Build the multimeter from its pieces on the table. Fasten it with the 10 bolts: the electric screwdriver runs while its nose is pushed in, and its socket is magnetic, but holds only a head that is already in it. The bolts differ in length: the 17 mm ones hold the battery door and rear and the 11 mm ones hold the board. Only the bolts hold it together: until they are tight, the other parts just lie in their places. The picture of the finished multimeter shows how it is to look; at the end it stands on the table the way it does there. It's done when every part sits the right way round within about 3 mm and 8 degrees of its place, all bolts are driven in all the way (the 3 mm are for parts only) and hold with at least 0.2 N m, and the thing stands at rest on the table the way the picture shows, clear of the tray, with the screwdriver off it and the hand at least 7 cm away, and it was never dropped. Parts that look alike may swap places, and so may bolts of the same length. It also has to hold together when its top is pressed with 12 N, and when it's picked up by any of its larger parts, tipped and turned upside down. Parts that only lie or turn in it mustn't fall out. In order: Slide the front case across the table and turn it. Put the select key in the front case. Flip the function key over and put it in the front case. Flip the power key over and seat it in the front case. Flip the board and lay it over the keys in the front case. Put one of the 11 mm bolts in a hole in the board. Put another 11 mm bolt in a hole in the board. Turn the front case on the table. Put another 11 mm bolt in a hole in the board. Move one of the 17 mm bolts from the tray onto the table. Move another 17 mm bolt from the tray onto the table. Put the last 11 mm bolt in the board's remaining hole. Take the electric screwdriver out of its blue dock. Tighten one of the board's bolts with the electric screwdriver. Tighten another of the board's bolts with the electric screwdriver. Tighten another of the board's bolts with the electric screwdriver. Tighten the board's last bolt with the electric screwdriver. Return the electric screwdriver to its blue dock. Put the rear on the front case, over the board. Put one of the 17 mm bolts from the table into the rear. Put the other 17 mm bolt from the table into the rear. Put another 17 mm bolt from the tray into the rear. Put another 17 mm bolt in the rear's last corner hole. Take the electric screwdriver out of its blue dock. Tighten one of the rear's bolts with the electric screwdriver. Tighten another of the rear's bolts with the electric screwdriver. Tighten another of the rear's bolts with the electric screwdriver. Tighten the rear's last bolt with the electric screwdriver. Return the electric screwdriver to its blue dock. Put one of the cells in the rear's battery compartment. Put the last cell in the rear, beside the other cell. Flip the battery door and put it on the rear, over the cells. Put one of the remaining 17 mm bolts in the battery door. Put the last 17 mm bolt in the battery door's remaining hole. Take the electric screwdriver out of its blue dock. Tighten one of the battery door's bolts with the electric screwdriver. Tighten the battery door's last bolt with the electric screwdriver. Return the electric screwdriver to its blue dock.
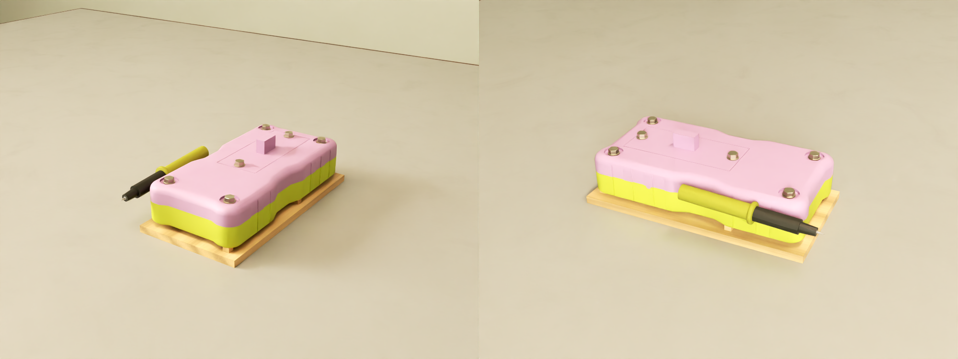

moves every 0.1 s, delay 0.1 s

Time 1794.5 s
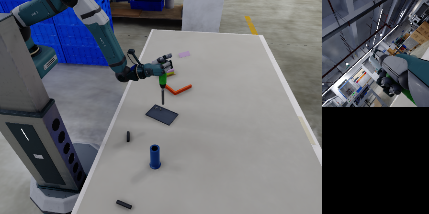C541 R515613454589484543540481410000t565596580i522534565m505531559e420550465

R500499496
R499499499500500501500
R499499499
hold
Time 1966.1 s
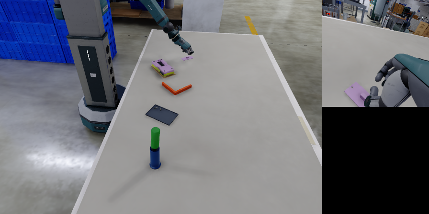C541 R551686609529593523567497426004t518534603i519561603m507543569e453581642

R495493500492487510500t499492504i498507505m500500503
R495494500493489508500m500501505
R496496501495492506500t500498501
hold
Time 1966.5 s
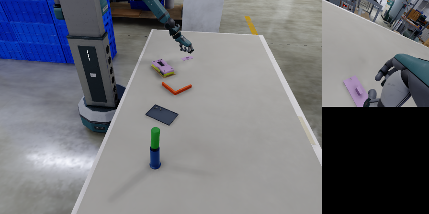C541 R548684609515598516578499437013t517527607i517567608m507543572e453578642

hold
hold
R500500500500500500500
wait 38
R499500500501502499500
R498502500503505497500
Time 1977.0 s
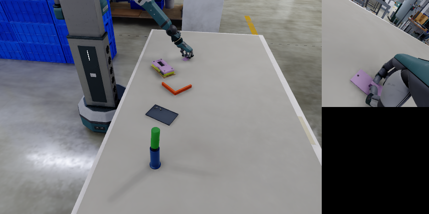C541 R551697612509599513584500445000t518535606i519554608m507545563e454592644

R500500501493490504500
R500500501493490503500
R500497500494491503500
R500490500496493502500
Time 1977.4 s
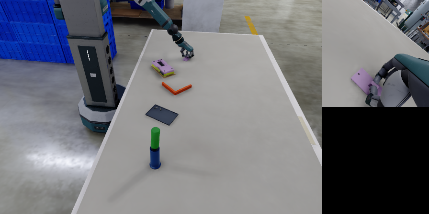C541 R550697612502600505591500458000t518535606i519554608m507545563e454593644

R501481501498496501500
R500473501t501504498
R499472500
R499482500
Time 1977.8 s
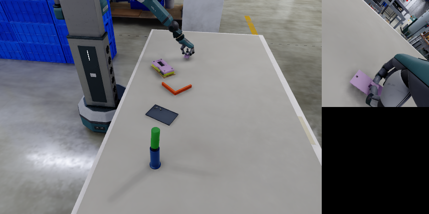C541 R550692612500600501593500464000t517535606i519554608m507545563e454587645

R500494500
hold
hold
R500500500500500500500
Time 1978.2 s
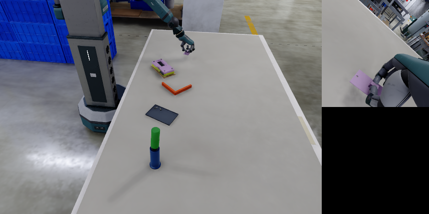C541 R550686612500600501593500464000t518535606i519554608m507545563e454583645

hold
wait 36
R499499507500499500500
R497499521500497500500
R496498535500495500500
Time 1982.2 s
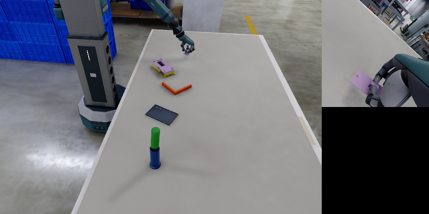C541 R550686613500600501593500464000t518535606i519554608m507545563e454582645

R495498546500494500500
R495497551500493500500
R495498553500492500500
R495498554500492500500
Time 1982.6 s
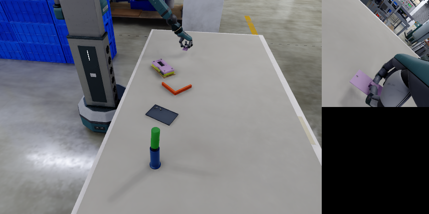C541 R548685630500600501596500472000t518535606i519554608m507545563e456574652

R494497554501492500500
R494497554501492500500
R493498554501492500500
R494498554501492500500
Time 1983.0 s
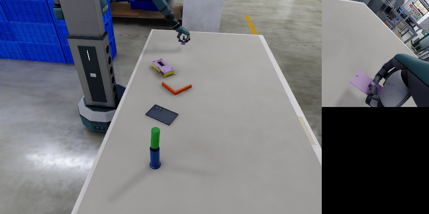C541 R547684649501600501598499482000t518535606i519554608m507545563e456568662

R495498555501492501500
R495498556501491501500
R494498555500491500500
R494497554500491500500
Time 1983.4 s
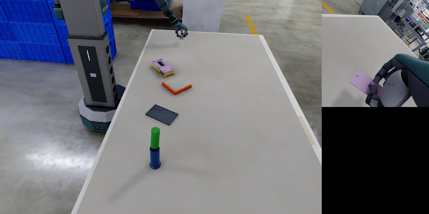C541 R544683674500600501600500495000t518535606i519554608m507545563e456565673

R494497554501492500500
R494497555501492500500
R494498554501491500500
R493498554500491500500
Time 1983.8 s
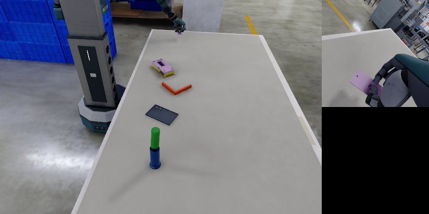C541 R542682693500600502600500506000t518535606i519554608m507545563e456563683

R493498555501491500500
R493497555501492500500
R493497554501492500500
R493498553500492500500
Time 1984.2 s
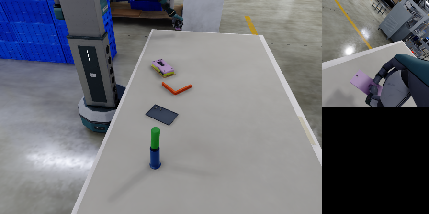C541 R539681718500600502598500520000t518535606i519554608m507545563e454564694

R493498554500491500500
R493498554500492500500
R493498554501492500500
R494498554501492500500
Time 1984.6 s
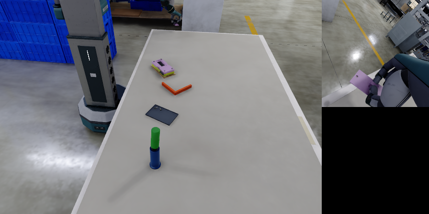C541 R537681740499600502595500532000t518535606i519554608m507545563e452566704

R494498554501492500500
R494498554501493500500
R494498555501493500500
R494497553501493499500
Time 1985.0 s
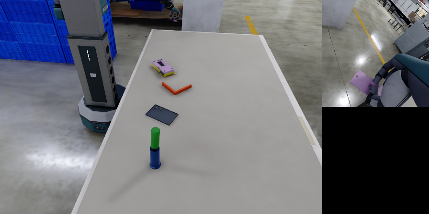C541 R535680759499600503591500541000t518535606i519554608m507545563e449573713

R494498550501493499500
R495498539500495500500
R497499521
hold
